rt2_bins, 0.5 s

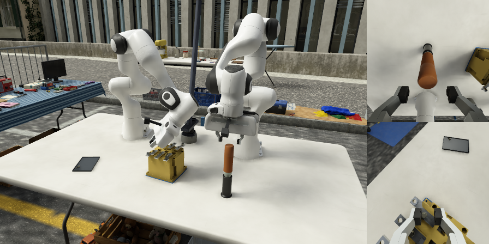R 436 -22 168, 35 -61 -71, -85 -52 2, 20. L 474 344 259, 0 0 -100, 0 -100 0, 60. Camera 1435 523 689, -87 -34 -35, -36 93 0

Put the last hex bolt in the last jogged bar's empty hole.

0 148 38 115 130 128 149 192 128 128 128 128 128 128 63
